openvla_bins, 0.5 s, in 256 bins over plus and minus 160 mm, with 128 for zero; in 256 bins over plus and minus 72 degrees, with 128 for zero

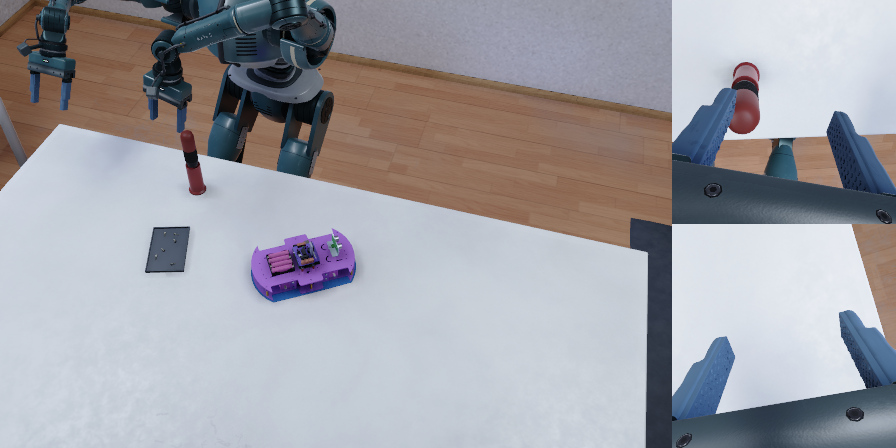R -749 -320 1830, -19 94 30, -93 -26 24, 80. L -420 -257 1742, -17 72 68, -88 -42 23, 70. Base. Camera 1378, 0 -67 -74

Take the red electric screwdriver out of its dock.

128 128 128 128 128 128 186 156 125 149 134 140 121 162 128 128 128
